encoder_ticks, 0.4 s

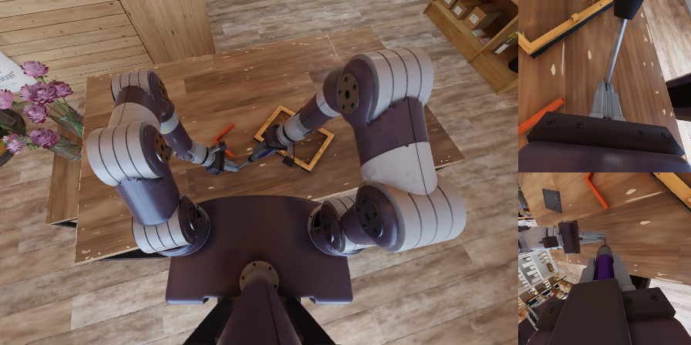R joints -12 -3 59 102 70 36 -65, 332 -8 217, 0 56 -83, 22 -81 -54, 31. L joints 13 36 54 92 80 42 -4, 331 99 79, 0 -68 -74, -100 -1 0, 2. Torso joints 760. Base. Head 0 68. Camera 0 1 850, 37 0 -93, 0 -100 0
1915,2017,2716,3211,2846,2455,1311,31,2193,2463,2658,3100,2958,2526,2007,2,760,0,0,2048,2047,2821

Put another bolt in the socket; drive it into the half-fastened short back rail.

1917,1979,2773,3174,2827,2466,1128,0,2193,2463,2658,3100,2958,2528,2007,0,760,0,0,2048,2048,2821
